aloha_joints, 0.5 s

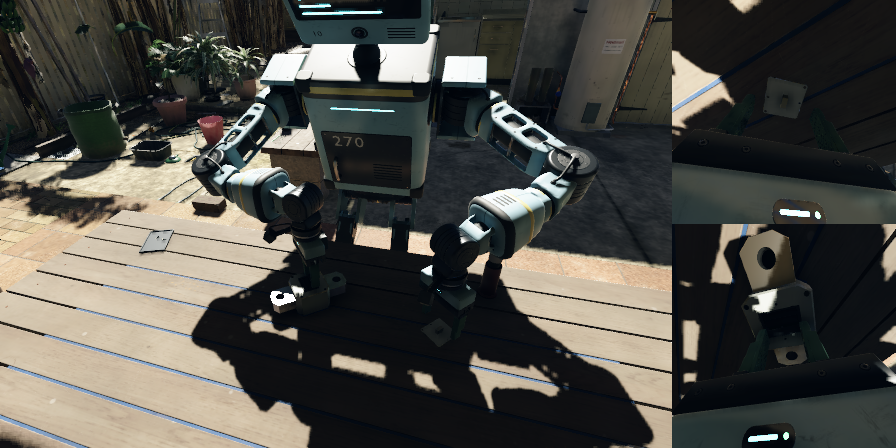R joints 90 22 -80 99 -113 92 126, 471 -55 77, 4 3 -100, -78 -62 -5, 43. L joints 96 47 -90 96 -104 78 9, 506 262 44, -1 -1 -100, -66 -75 1, 77. Torso joints 427. Base. Camera 1108 221 690, -79 -26 -55, -28 96 -4
[1.679, 0.820, -1.573, 1.676, -1.809, 1.366, 0.157, 0.70, 1.576, 0.384, -1.392, 1.724, -1.979, 1.605, 2.191, 0.39, 0.427, 0.000, 0.000, 0.000]

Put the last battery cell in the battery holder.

[1.679, 0.820, -1.573, 1.676, -1.809, 1.366, 0.157, 0.70, 1.579, 0.353, -1.398, 1.667, -1.952, 1.628, 2.171, 0.31, 0.427, 0.000, 0.000, 0.000]
